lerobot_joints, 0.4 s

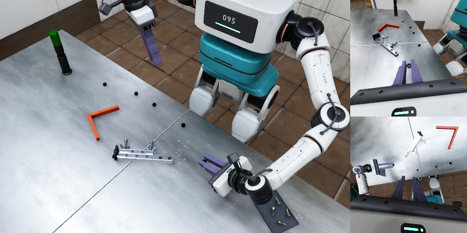R joints 118 29 -85 81 -56 98 -91, 453 -76 1139, -4 31 -95, -50 -83 -24, 26. L joints 69 41 -81 59 -44 85 -86, 498 160 846, -27 -79 -55, -96 19 20, 16. Torso joints 313. Base. Camera 1000 405 1723, -52 -38 -76, -60 80 1
{"right_j1.pos": 117.6, "right_j2.pos": 29.4, "right_j3.pos": -84.9, "right_j4.pos": 80.8, "right_j5.pos": -56.0, "right_j6.pos": 97.8, "right_j7.pos": -90.7, "right_grip.pos": 20, "left_j1.pos": 69.4, "left_j2.pos": 41.3, "left_j3.pos": -80.6, "left_j4.pos": 58.5, "left_j5.pos": -44.4, "left_j6.pos": 84.9, "left_j7.pos": -86.5, "left_grip.pos": 12, "t1.pos": 313.0, "forward.pos": 0.0, "left.pos": 0.0, "turn_left.pos": 0.0}

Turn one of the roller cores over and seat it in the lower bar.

{"right_j1.pos": 112.6, "right_j2.pos": 39.2, "right_j3.pos": -86.1, "right_j4.pos": 91.6, "right_j5.pos": -56.1, "right_j6.pos": 78.7, "right_j7.pos": -67.6, "right_grip.pos": 20, "left_j1.pos": 67.5, "left_j2.pos": 37.3, "left_j3.pos": -79.3, "left_j4.pos": 49.8, "left_j5.pos": -29.6, "left_j6.pos": 87.7, "left_j7.pos": -68.7, "left_grip.pos": 8, "t1.pos": 313.8, "forward.pos": 0.0, "left.pos": 0.0, "turn_left.pos": 0.0}
